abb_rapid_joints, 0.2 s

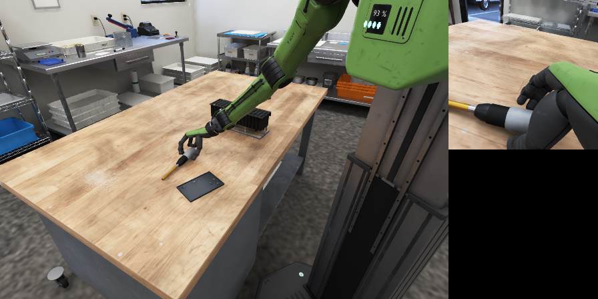R joints -16 41 43 15 89, 302 -585 23, 45 17 -88, 58 -80 14, 47, tips 14 16 124, 24 78 125, 6 78 125, -10 40 64. Torso joints 856. Base. Camera 517 276 606, -34 -77 -54, -91 41 0
MoveAbsJ [-16.2,41.1,42.8,15.4,88.7], vmax, fine, tool0;
g_MoveTo 47.1;
Set_thumb [14.4,15.7,124.4];
Set_index [24.2,78.1,125.2];
Set_middle [5.9,77.6,125.2];
Set_ring [-9.8,40.2,63.7];
Set_torso [856.5];
Set_base [0.0,0.0,0.0];

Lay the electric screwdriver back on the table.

MoveAbsJ [-18.6,42.4,46.6,13.4,90.4], vmax, fine, tool0;
g_MoveTo 52.0;
Set_thumb [15.4,13.4,124.4];
Set_index [24.2,80.6,125.3];
Set_middle [5.9,80.3,125.4];
Set_ring [-9.8,40.2,67.7];
